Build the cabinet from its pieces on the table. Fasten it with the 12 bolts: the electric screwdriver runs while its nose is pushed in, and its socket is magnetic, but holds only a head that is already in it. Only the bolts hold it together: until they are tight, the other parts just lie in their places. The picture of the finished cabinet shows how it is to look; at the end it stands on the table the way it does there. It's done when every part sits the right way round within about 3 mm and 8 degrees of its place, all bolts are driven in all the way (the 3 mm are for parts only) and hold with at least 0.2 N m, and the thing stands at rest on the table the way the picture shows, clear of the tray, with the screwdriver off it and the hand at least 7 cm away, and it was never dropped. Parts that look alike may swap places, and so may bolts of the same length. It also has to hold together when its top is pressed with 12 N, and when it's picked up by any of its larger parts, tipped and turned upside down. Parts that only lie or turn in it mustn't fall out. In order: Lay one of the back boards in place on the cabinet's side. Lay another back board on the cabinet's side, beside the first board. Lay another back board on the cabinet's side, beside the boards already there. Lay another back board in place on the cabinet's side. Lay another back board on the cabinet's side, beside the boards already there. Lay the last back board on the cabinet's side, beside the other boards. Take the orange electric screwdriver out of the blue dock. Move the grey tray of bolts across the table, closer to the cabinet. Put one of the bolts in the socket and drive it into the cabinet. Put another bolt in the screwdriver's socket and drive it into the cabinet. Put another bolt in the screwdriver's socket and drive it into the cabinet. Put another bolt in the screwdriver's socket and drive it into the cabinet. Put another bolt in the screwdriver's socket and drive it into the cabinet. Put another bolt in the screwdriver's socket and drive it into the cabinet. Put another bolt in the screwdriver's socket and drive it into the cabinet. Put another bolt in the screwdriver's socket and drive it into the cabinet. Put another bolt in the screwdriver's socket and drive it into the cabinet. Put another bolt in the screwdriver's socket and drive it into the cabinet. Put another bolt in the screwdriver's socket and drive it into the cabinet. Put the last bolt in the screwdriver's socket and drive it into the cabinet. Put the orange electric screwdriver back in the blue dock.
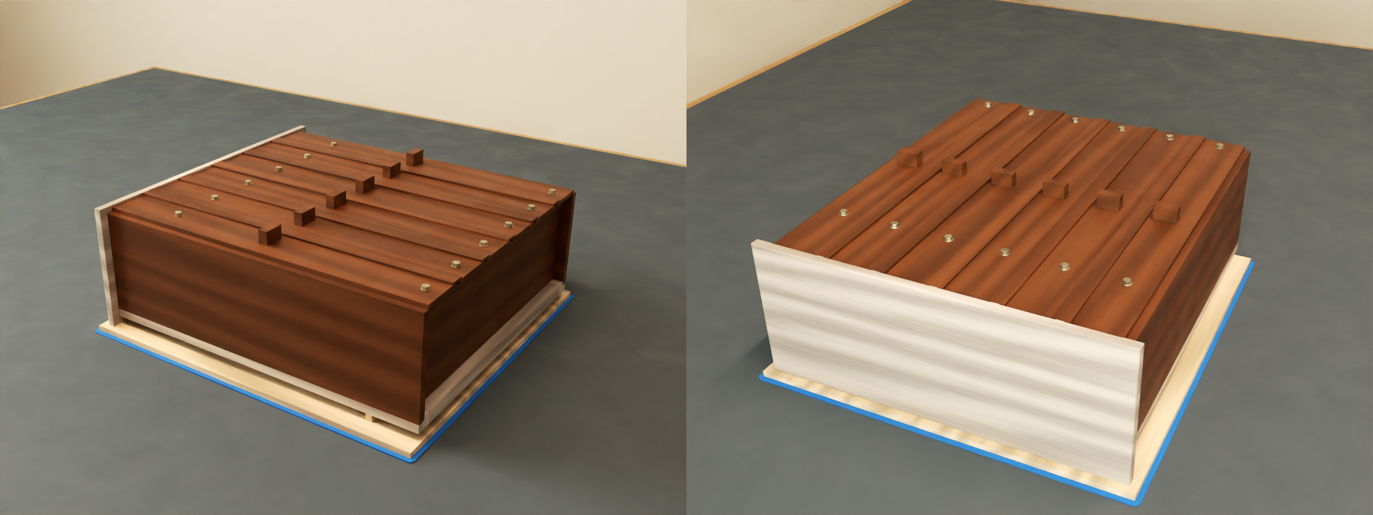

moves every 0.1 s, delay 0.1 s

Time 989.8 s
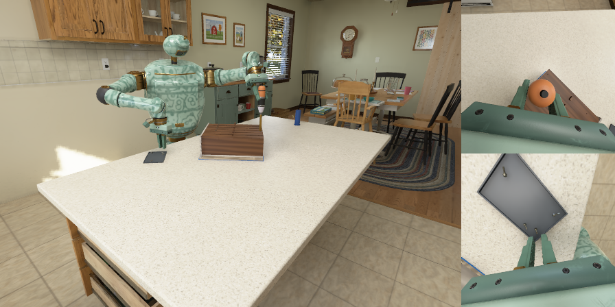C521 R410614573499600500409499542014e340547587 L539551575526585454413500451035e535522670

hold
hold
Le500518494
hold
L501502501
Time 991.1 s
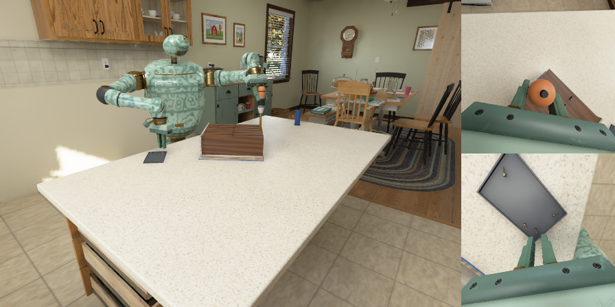C521 R410614573499600500409499542014e340547587 L539552575526585454413500451035e535527669

L500505500
hold
hold
L501504500
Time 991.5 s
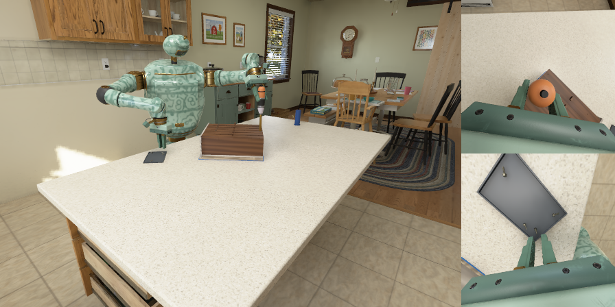C521 R410614573499600500409499542014e340547587 L539552575526585454413500451035e535528669

hold
hold
hold
Le499512496
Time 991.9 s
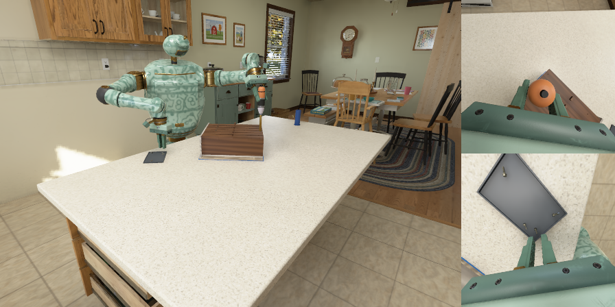C521 R410614573499600500409499542014e340547587 L539552575526585454413500451035e535528669

L501505500
hold
hold
hold
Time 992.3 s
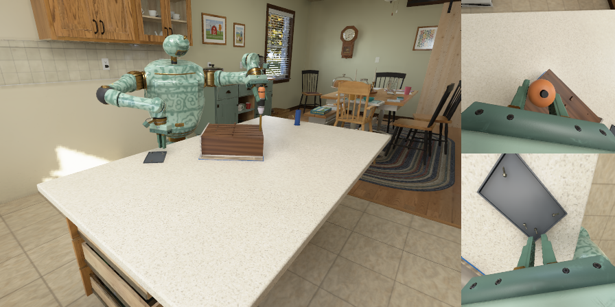C521 R409614573499600500409499542014e340547587 L539552575526585454413500451035e535531668

L501505500
hold
hold
hold
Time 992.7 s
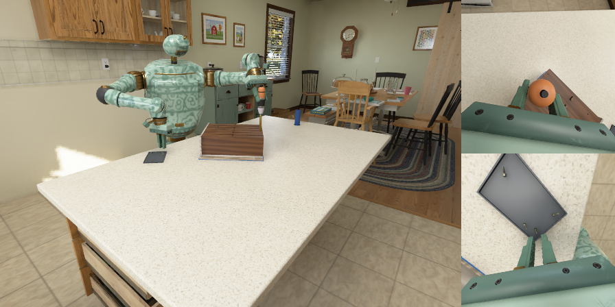C521 R409614573499600500409499542014e340547587 L539553575526585454413500451035e535531668

L501505500
hold
hold
L501505500
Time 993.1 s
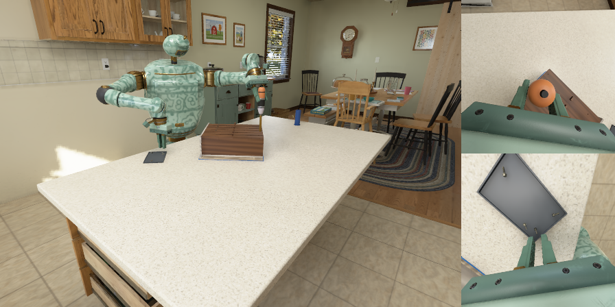C521 R410614573499600500409499542014e340547587 L539553575526585454413500451035e535531668

hold
hold
L500505500
hold
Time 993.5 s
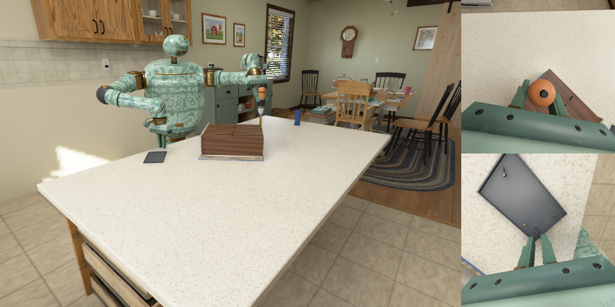C521 R410614573499600500409499542014e340547587 L539553575526585454413500451035e535531668

L501505500
L501505500
hold
L501506500
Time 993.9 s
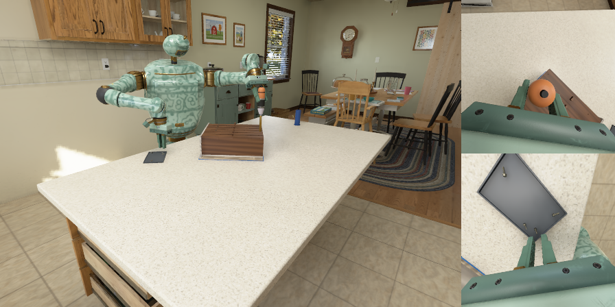C521 R410614573499600500409499542014e340547587 L539553575526585454413500451035e535531668

hold
L500505500
hold
L501506500
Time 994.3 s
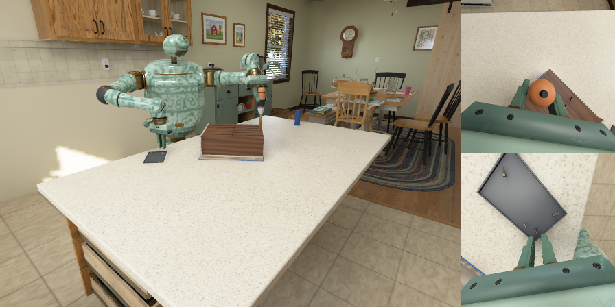C521 R409614573499600500409499542014e340547587 L539553575526585454413500451035e535531668

hold
R500500500500500500497
R500502498500499500500
R500505496500499500497
R499508494500499500500
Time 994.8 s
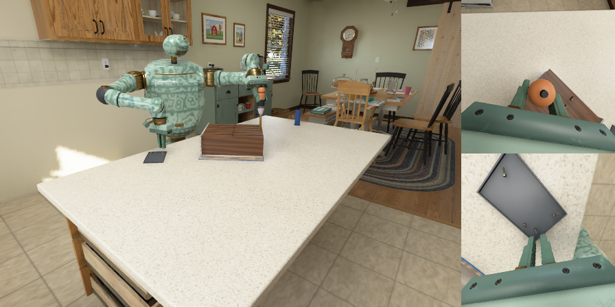C521 R409615572500600500409500542010e340548587 L539553575526585454413500451035e535531668

R498510493500499500500
R498510494500499500500
R500508497
R501506499
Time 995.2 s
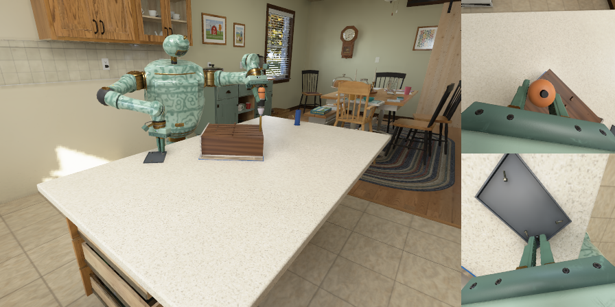C521 R409619570500600500408499540010e340550587 L539553575526585454413500451035e535531668

R501504500
R501502500
hold
hold
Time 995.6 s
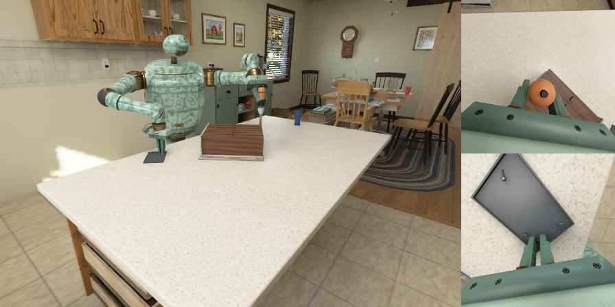C521 R409620570500600500408499540010e341550587 L539553575526585454413500451035e535531668

R500500500500500500497
hold
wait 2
R501499500
R501497500
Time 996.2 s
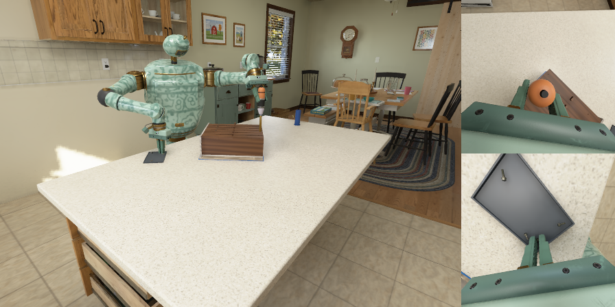C521 R409620570500600500408500540006e340550587 L539553575526585454413500451035e535531668

R500495499
R498495494
R496497491
R496501492
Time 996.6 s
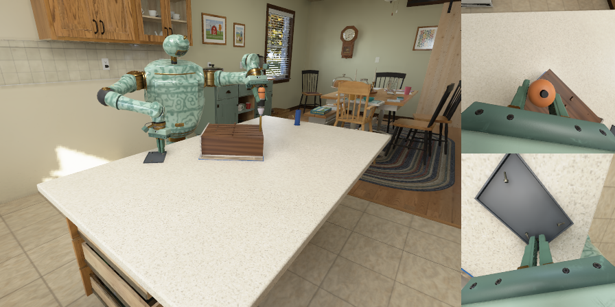C521 R408618568500600500408500540006e340549587 L539553575526585454413500451035e535531668

R498505495
R500506498
R501504500
hold
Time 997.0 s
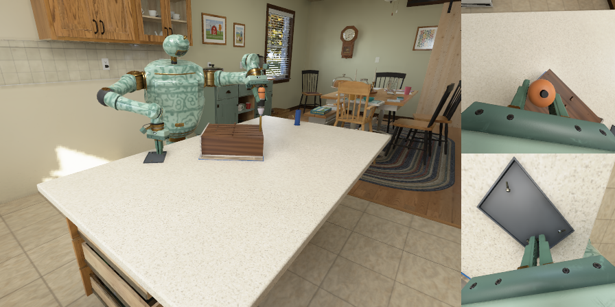C521 R407620566500600500409499540006e340550587 L539553575526585454413500451035e535531668

R500501500500500500503
hold
R500500500
R500497500
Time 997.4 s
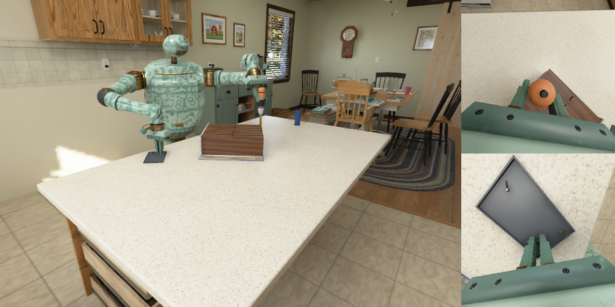C521 R407620567500600500408500540009e340550587 L539553575526585454413500451035e535531668

R501493501
R502489503
R503487506
R503490506
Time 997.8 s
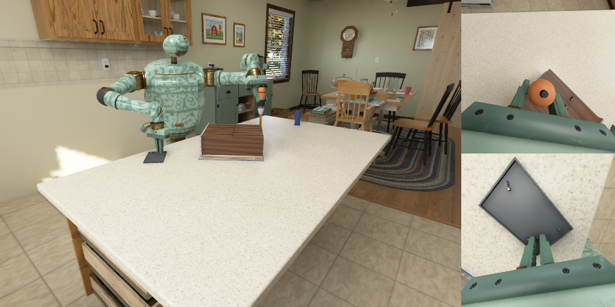C521 R408617568500600500408500540009e340548587 L539553575526585454413500451035e535531668

R503493505
R502496503
hold
hold
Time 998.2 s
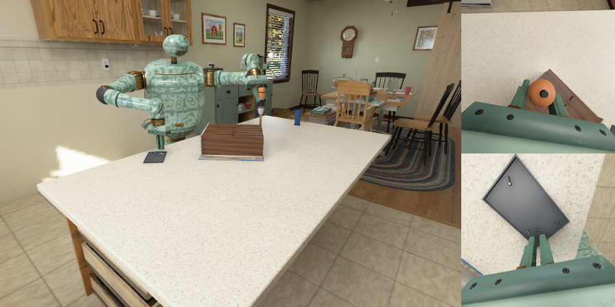C521 R409614569500600500409500540009e340547587 L539553575526585454413500451035e535531668

hold
hold
hold
hold
hold
hold
hold
R500500500
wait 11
R501503500
R501507500500499500500
R500510500
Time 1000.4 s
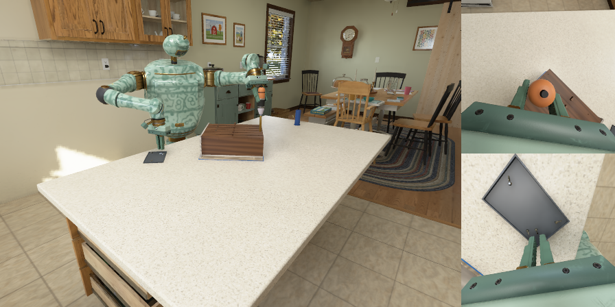C521 R409615569500600500408500540009e340548587 L539553575526585454413500451035e535531668

R500510499
R500509499
R500508499
R500505500
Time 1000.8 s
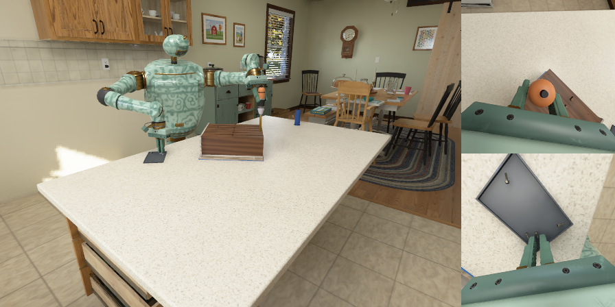C521 R408619569500600501408499540009e340550587 L539553575526585454413500451035e535531668

R501503500500499500500
hold
hold
R501501500500500500497
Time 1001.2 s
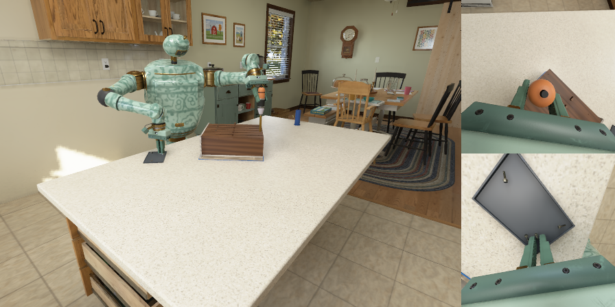C521 R408620569500600500408500539009e340550587 L539553575526585454413500451035e535531668

hold
hold
R500501500500500500497
hold
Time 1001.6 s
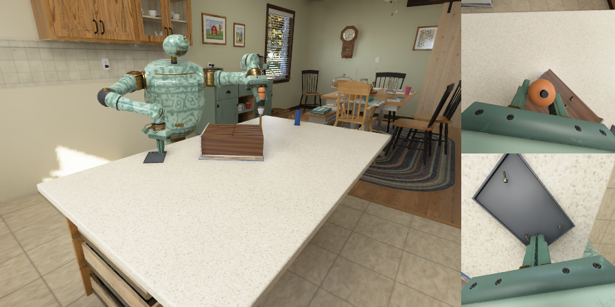C521 R408620569500600500408500539002e340550587 L539553575526585454413500451035e535531668

hold
R500501500500500500506
hold
hold
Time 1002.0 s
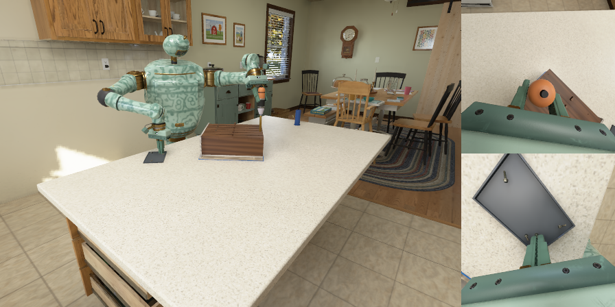C521 R408620569500600500408500539002e340550587 L539553575526585454413500451035e535531668

hold
hold
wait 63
R500498500 L500502499501501500500
R501493501500499500500 L500496499501503500500
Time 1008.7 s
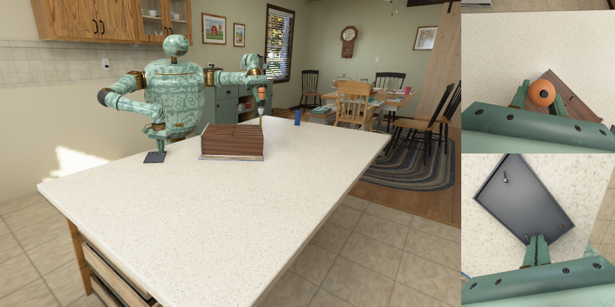C521 R408620569500600500408500539002e340550587 L539553575526585454413500451035e535531668

R504487502501495497500 L495489500501507500500
R506482505502488494500 L487482502500511500500
R509481509502480489500 L472477505499515500500
R512483513502472484500 L459483507500517500500
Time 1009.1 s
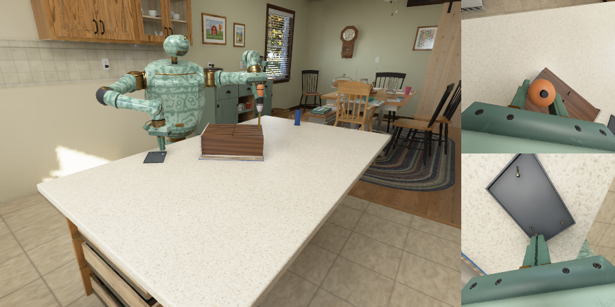C521 R411614571508600503403508522002e337548587 L534547576519585451406501465035e535529669

R515487514501467481500 L452492506500518500500
R518489515499466479500 L448496505500518501500
R518490515497466478500 L445498507500518501500
R518490514494466477500 L443499508500518500500
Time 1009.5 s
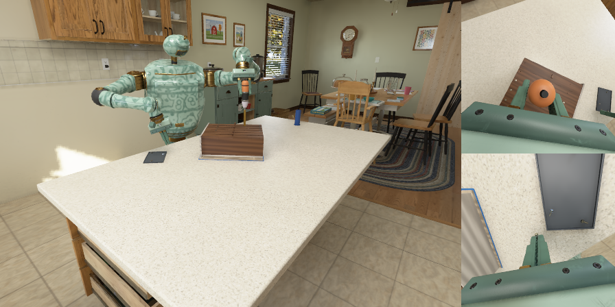C521 R419608577534593512410536473002e330551590 L512545578505585448400500491035e535529668

R519490512492467475500 L443499508500518500500
R519491511490469475500 L444498508500518500500
R520493512488470474500 L445498508500518500500
R520493512486472473500 L445498509500518500500
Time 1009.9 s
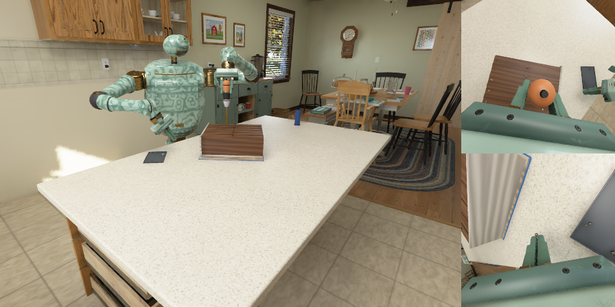C521 R427605582558579521451554431002e327557592 L488545582492585448402501518035e532528664

R521493511484474472500 L444498509500518501500
R522493511482475472500 L443498508500518501500
R523492511481478471500 L444499507500518500500
R523490510479480470500 L445499507500518500500
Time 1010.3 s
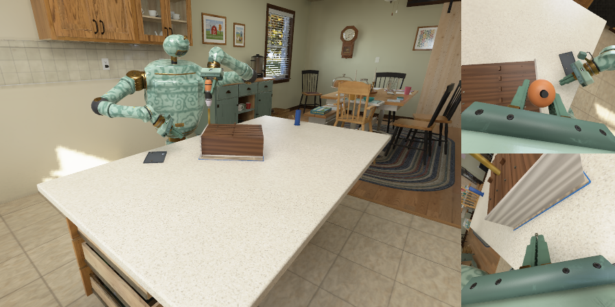C521 R437601586577557528502542409002e327566596 L464545585478585452410501543035e526528655

R521489509479482472500 L450501508500517500500
R517488507480486474500 L459506507500516500500
R512489505484490479500 L471509506500513501500
R506491503489494486500 L483509504500508501500
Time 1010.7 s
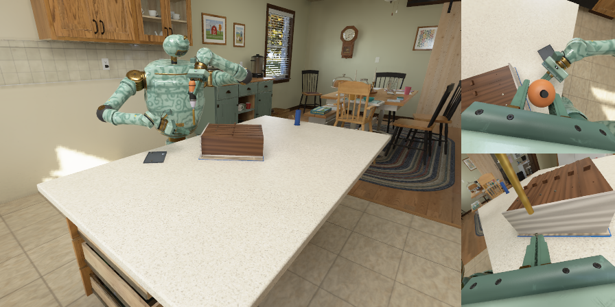C521 R444597589588535532532507406002e330576600 L446548588467585459422501563035e519530648

R502494502494497493500 L493506502500504500500
R500498502498498497500 L498502501500502500500
R500498501
R500499500
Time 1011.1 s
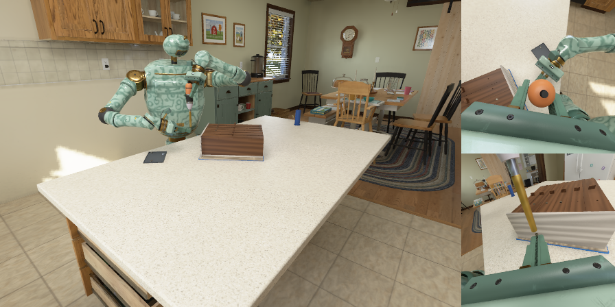C521 R445595589589531534535500406002e330577601 L444549588466585460425500566035e519531647

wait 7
R500499501500500500504
R501497502
R502495504
R502495503
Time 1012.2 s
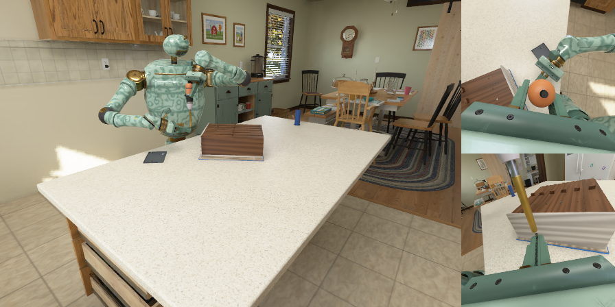C521 R445595589589531534535500406002e330577601 L444549588466585460425500566035e519531647

R500496502
R499497501
hold
R499499500
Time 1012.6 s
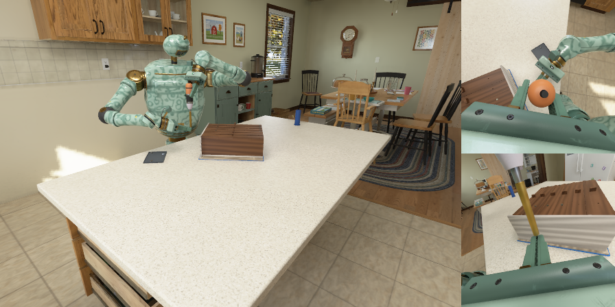C521 R445593590589531534535500406002e330577600 L444549588465585460425500566035e519531647

R498499500
R497499501
hold
R499498500500500499500
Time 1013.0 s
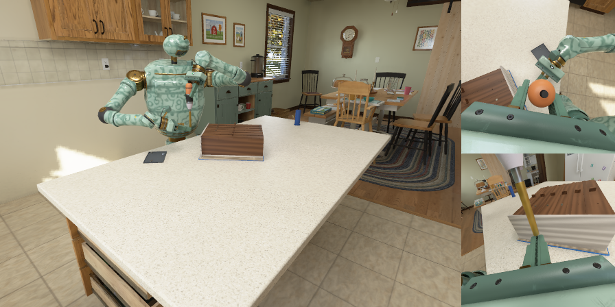C521 R445593590589531534535500406002e330577601 L444549588465585460425499566035e519532647

R500498498501500497500
R501499499503500493500
R502499501504501490500
R502499502503501491500
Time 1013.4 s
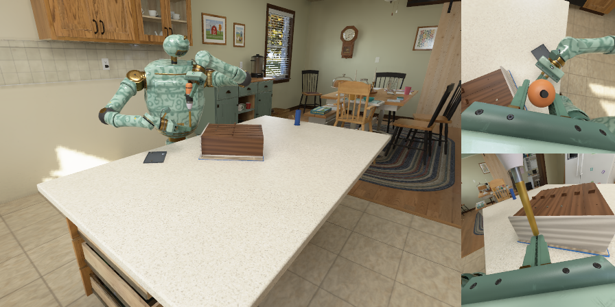C521 R445593589591524535535500406002e331581603 L444549588465585460425500566035e519532647

R502498501502500492500
R502496501502500495500
R501494501
R501492501
